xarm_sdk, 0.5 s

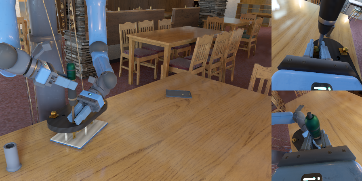R 526 -111 266, 10 85 -51, 99 -15 -5, 29. L 525 -108 125, 35 -84 -41, -92 -39 1, 24. Base. Camera 1291 -403 573, -74 55 -38, 58 81 3
right.set_servo_cartesian([525.6, -111.4, 266.3, -174.0, -59.2, 76.2])
right.set_gripper_position(266)
left.set_servo_cartesian([524.5, -108.5, 124.7, 178.5, -65.7, -65.5])
left.set_gripper_position(213)
base.move(0.0, 0.0, 0.0)

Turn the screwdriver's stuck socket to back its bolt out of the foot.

right.set_servo_cartesian([522.4, -111.6, 268.3, -173.0, -58.7, 75.8])
right.set_gripper_position(0)
left.set_servo_cartesian([521.8, -107.2, 125.8, 179.4, -65.6, -65.7])
left.set_gripper_position(0)
base.move(-0.1, 0.0, 0.0)
